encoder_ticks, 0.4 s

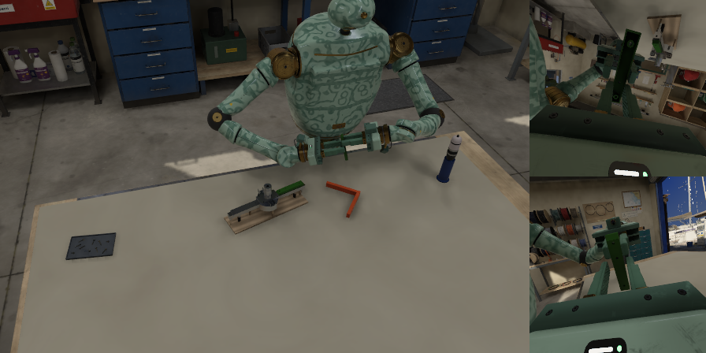R joints 26 60 -55 120 7 39 -162, 396 -102 169, 33 90 27, 94 -34 1, 31. L joints 56 19 -52 102 126 -73 -34, 401 -92 198, -34 -90 -26, 94 -35 0, 17. Torso joints 249. Base. Camera 1551 -713 1159, -72 20 -66, 27 96 0
2340,2736,1419,3417,2122,2492,202,31,2683,2265,1452,3213,3487,1215,1665,17,249,0,0,2048

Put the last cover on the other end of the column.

2341,2735,1418,3415,2121,2493,203,0,2683,2267,1451,3218,3483,1219,1670,34,249,0,0,2048
